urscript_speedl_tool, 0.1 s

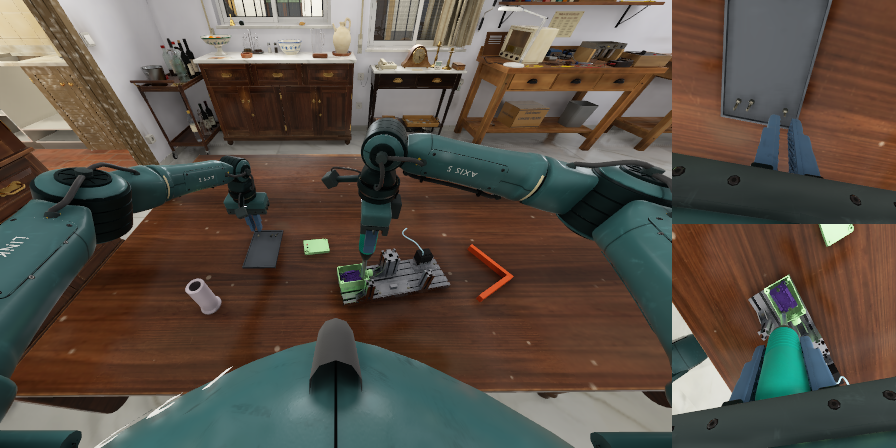R 69 359 312, -1 100 0, 10 0 100, 36. L -255 513 499, 1 100 0, -100 1 1, 11. Base. Head 0 45. Camera 556, 0 71 71, 100 0 0

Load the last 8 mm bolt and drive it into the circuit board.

speedl(in_tool([0.000, 0.000, -0.053, 0.00, 0.00, 0.00]), a=5) # right
rq_move(254) # right
speedl(in_tool([0.000, 0.000, 0.000, 0.00, 0.00, 0.00]), a=5) # left
rq_move(230) # left
set_base([0.000, 0.000, 0.00])
set_head([0.00, 0.00])
